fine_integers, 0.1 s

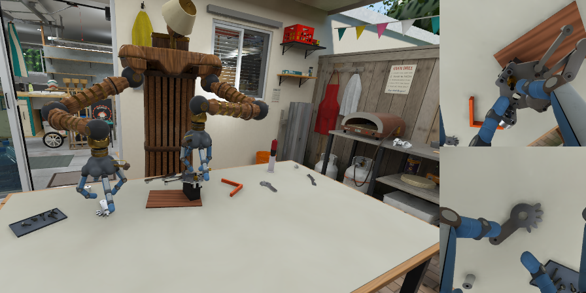R 630 -357 60, -1 0 -100, 33 -94 0, 49, tips 0 -37 168, 142 0 161, 0 32 163, -146 0 158. L 648 29 168, -2 0 -100, 6 -100 0, 23, tips 0 21 179, 146 0 158, 0 -22 179, -146 0 158. Base. Camera 1548 -196 540, -90 33 -27, 33 94 7
62965,-35687,6005,30951,5326,-139,4930,0,-3737,16810,14194,14,16120,-1,3153,16297,-14574,22,15778,64843,2863,16777,31373,1002,-252,2297,0,2102,17857,14591,0,15767,30,-2154,17889,-14589,1,15769,0,0,0

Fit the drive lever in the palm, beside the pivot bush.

63231,-35520,4689,30969,5151,-59,4015,0,-3237,16810,14558,13,15778,-1,2753,16097,-14474,22,15878,64832,2859,16770,31372,1004,-259,2291,0,2065,17856,14601,0,15794,29,-2168,17887,-14599,1,15796,-4,-6,-1
